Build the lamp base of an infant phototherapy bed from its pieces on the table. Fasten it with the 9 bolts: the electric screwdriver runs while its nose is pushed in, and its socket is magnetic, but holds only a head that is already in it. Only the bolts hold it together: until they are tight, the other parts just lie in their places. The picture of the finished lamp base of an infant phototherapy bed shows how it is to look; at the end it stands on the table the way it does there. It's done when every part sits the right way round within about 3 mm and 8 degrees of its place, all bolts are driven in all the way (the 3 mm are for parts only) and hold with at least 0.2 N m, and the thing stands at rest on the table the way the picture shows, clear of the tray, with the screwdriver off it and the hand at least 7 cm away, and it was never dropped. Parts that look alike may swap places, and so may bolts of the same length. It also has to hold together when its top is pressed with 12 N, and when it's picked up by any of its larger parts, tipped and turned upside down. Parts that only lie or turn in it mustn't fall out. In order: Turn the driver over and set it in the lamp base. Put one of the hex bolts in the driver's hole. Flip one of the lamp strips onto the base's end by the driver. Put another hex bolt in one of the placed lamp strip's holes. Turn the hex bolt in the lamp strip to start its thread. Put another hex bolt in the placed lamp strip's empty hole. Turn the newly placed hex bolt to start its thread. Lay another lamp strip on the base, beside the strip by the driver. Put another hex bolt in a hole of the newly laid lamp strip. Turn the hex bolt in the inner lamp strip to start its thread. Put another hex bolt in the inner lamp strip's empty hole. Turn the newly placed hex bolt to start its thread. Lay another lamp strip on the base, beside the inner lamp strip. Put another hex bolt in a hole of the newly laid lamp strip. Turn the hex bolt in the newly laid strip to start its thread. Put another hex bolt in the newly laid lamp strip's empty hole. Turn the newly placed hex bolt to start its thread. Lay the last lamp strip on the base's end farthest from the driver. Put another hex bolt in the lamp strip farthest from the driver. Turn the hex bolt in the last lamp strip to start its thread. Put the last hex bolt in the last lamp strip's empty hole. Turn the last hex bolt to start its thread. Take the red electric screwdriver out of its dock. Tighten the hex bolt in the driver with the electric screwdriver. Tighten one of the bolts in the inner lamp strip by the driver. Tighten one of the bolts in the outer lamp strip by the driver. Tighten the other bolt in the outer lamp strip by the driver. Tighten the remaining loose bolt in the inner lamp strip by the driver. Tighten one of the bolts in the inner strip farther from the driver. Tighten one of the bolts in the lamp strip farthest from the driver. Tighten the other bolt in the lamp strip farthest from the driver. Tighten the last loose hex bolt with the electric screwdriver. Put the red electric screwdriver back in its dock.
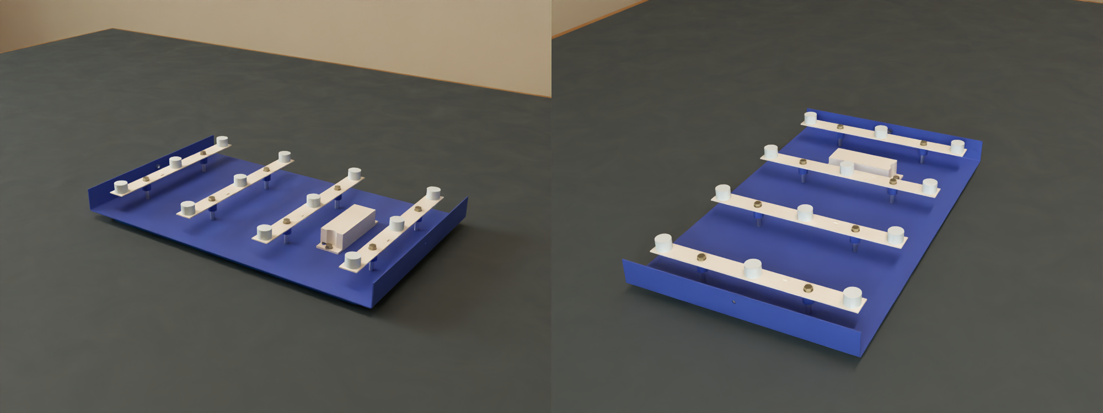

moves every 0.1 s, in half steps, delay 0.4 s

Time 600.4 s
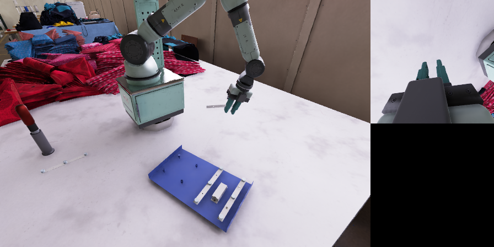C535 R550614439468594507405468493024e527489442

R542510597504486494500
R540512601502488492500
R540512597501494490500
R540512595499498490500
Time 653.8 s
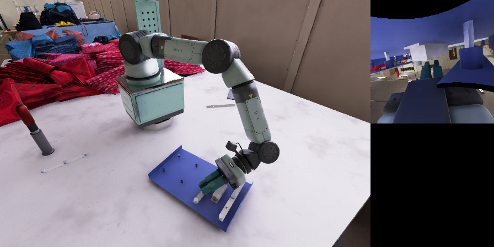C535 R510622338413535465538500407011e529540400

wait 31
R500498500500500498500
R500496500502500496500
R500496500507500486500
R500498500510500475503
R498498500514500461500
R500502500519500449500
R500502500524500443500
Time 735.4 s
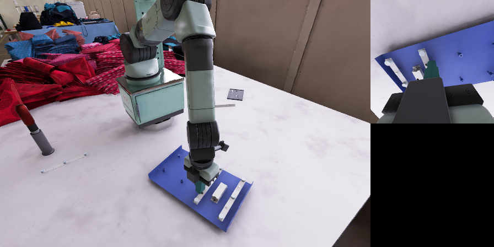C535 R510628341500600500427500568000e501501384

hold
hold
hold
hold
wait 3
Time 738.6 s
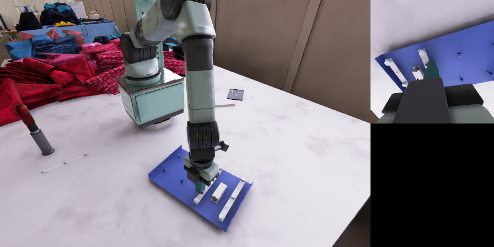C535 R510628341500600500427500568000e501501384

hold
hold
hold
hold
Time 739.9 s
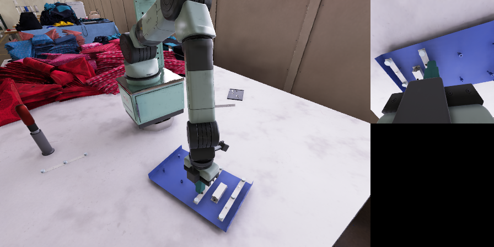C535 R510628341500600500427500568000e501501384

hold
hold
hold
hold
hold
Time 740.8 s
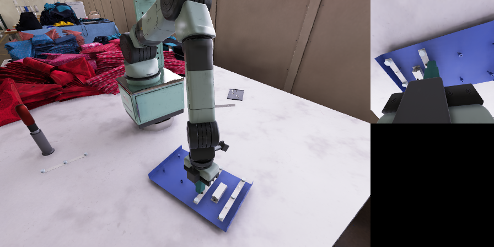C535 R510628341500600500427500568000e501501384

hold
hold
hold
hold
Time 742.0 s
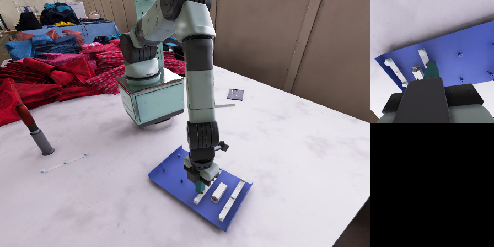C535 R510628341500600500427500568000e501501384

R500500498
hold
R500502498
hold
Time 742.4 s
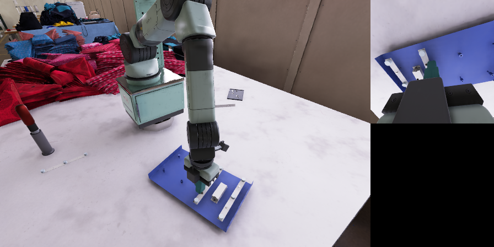C535 R510628341500600500427500568000e501501384

hold
hold
hold
hold
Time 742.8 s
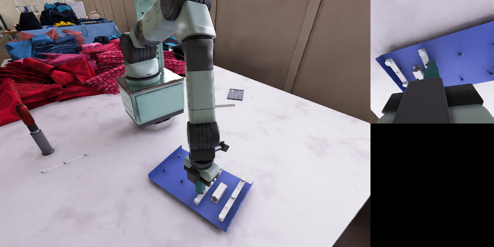C535 R510628341500600500427500568000e501501384

hold
hold
hold
hold
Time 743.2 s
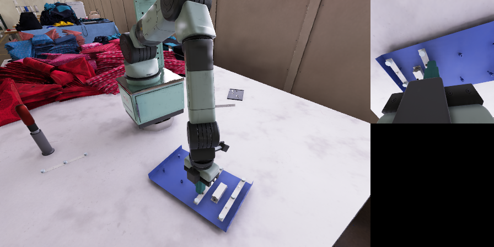C535 R510628341500600500427500568000e501501384

hold
hold
hold
hold
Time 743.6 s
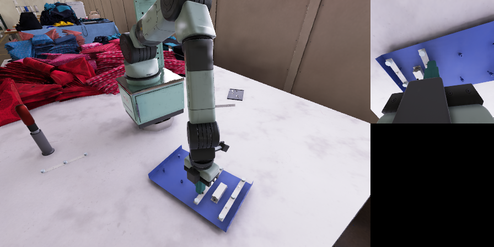C535 R510628341500600500427500568000e501501384

hold
hold
hold
hold
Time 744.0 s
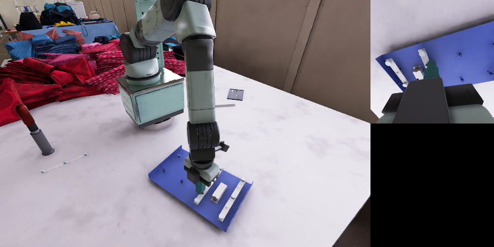C535 R510628341500600500427500568000e501501384

hold
hold
hold
hold
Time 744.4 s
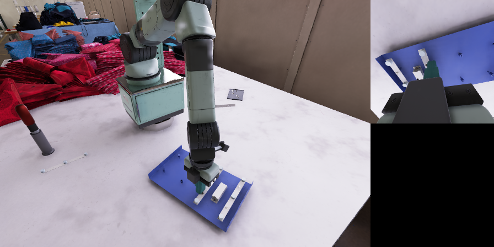C535 R510628341500600500427500568000e501501384

hold
hold
hold
hold
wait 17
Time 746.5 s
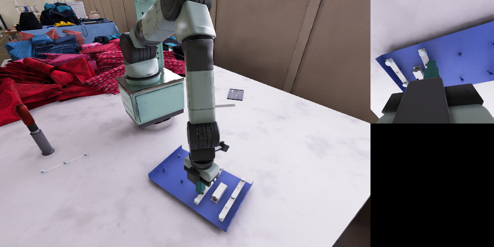C535 R510628341500600500427500568000e501501384

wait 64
R500498500
R498496502
R498494502
R498492500
R498486500500500500514
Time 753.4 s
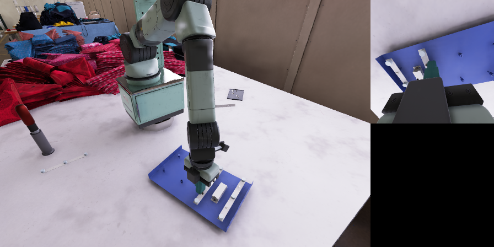C535 R510628341500600500427500568000e501501384

R500484500500486500500
R502486498500468500500
R502492496500438500500
R504496494500410498500
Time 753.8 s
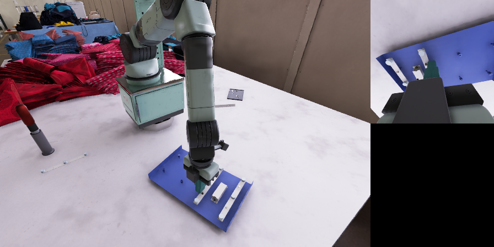C535 R509627341500600500427500568000e501500384

R504498492500396498500
R504498492500394500500
R504498492500390500500
R502500494500392500500
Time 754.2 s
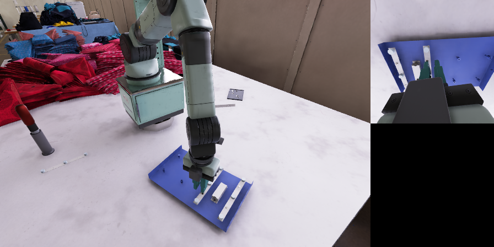C535 R510624341500600500409500542014e499498384

R500500494500392498500
R502500494500392498500
R502500492500392500500
R502500494498396500500
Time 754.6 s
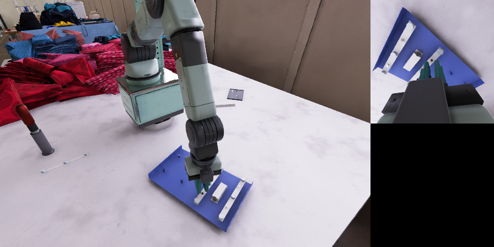C535 R511624339500600500405500468014e492497380

R500500496500426500500
R500500500500468500500
hold
R500500500
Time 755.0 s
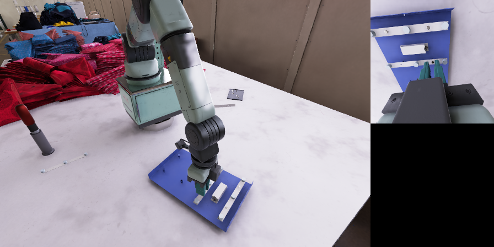C535 R511624337500600500463500407014e483499375

hold
hold
hold
hold
hold
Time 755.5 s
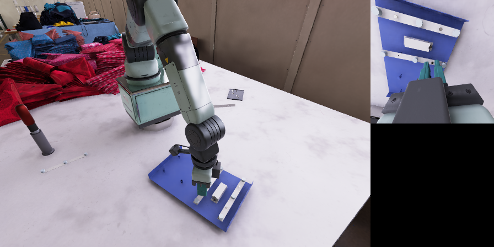C535 R511624337500600500477500403014e482499374

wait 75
R500500500500500500486
R500502500
R500504500500492500500
R500506498500462500500
R500504498500434500500
R498504498500446500500
R500504500
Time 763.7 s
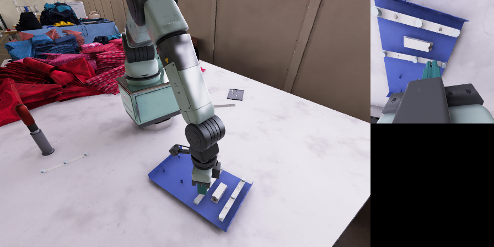C535 R511624337500600500477500403000e482499374

R500506502500496500500
R500506502
R500506500
R500504500
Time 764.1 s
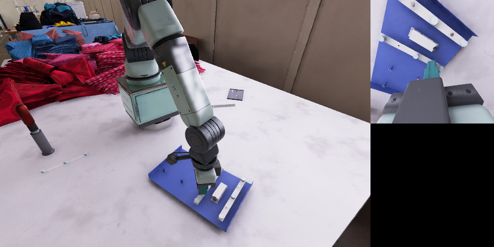C535 R511625337500600500511500401000e479500372

hold
hold
hold
hold
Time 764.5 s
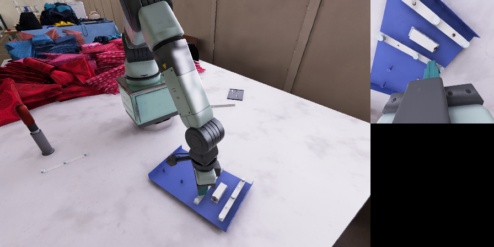C535 R511626337500600500511500401000e479501372

hold
hold
hold
hold
hold
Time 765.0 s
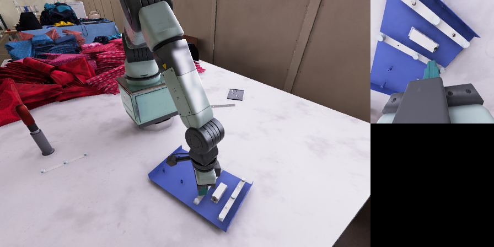C535 R511626337500600500511500401000e479501372

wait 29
R500502500
hold
R500504500
R500504502
hold
R500504504
hold
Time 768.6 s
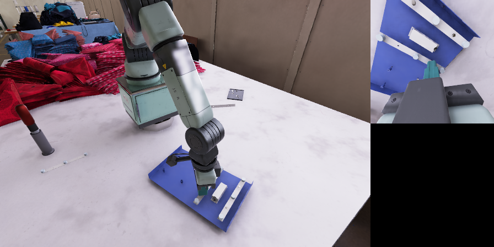C535 R511626337500600500511500401000e479501372

R500504504
hold
R498504504
R498504504
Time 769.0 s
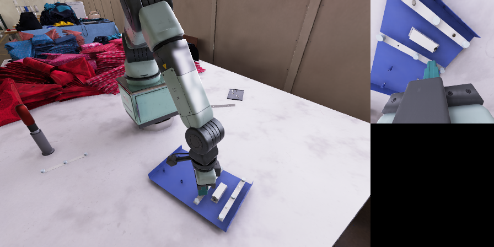C535 R511626337500600500511500401000e479501372

hold
hold
hold
hold
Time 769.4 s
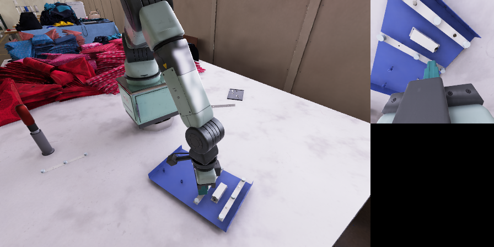C535 R511627338500600500511500401000e479501372

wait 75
R498504504502504500500
R500504504502534500500
R500506502500572500500
R500506502500596502500
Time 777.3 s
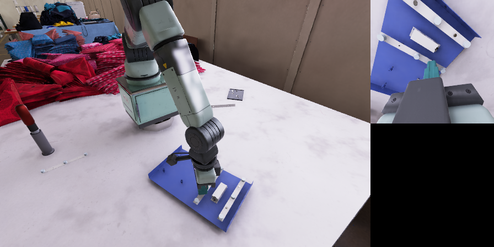C535 R511626338500600500511500401000e479501372

R500504502502598502500
R500504502502600500500
R500504502500602500500
R500504502500602500500
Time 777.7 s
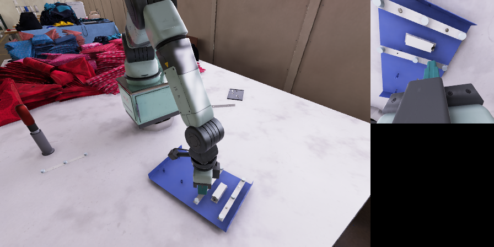C535 R511627338501600500479500402000e481500373

R500504502500600500500
R500504500502598500500
R500504500502600502500
R500504500500600502500
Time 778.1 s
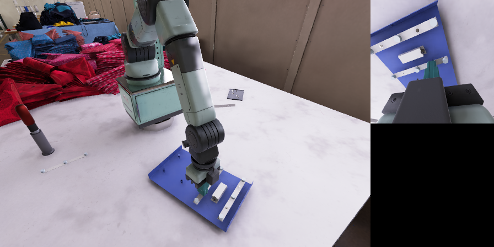C535 R511627338500600500420500440000e488500377

R500504502500600500500
R500504502500600500500
R500504500500598500500
R500504500500600502500
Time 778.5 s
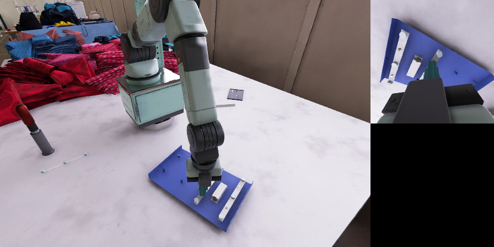C535 R511627338500600500400500505000e494500380

R500504500500600500500
R500504502500600500500
R500504502500600500500
R500504500502602500500
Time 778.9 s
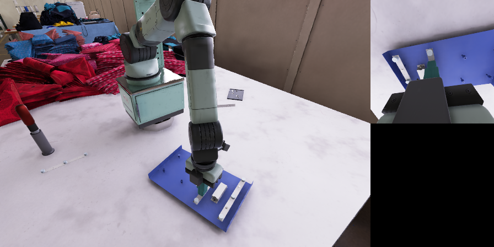C535 R511627338500600500427500568000e501501384

R500502500502602500500
R498504502500600502500
R500504502500600502500
R498504502500598500500
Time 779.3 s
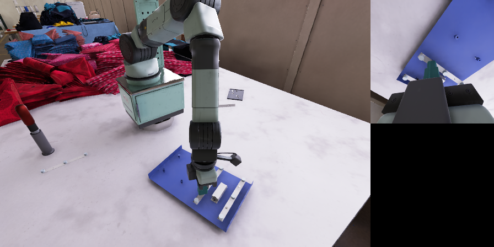C535 R511627338500600500488500599000e507503387

R500504500500600500500
R500504502500600502500
R500504502500574502500
R498504502500538500500
